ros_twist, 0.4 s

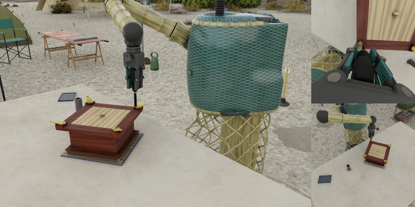R 516 108 259, 1 1 -100, 68 -73 0, 29. Base. Camera 788 1321 661, -27 -89 -37, -96 30 -1

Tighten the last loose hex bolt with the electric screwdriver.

twist: {linear: {x: 0.000, y: 0.001, z: -0.001}, angular: {x: 0.00, y: 0.00, z: 0.00}}
gripper: {position: 0.000}
cmd_vel: {linear: {x: 0.000, y: 0.000}, angular: {z: 0.000}}
